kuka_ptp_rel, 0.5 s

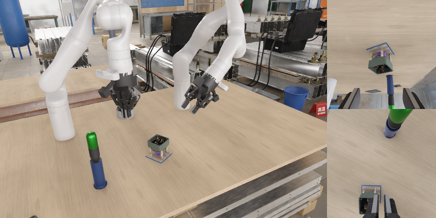R joints 76 41 84 95 -42 82 -49, 442 -122 243, 0 0 -100, -88 -48 0, 7. L joints -43 38 -53 118 -26 37 -73, 425 152 188, 1 -71 -71, 100 1 0, 60. Camera 1184 -330 605, -82 39 -43, 45 89 -3

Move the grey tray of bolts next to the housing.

R: PTP_REL {A1 -6.80, A2 -7.53, A3 4.17, A4 6.72, A5 6.71, A6 -3.11, A7 13.62}
R: GRIP(8.7)
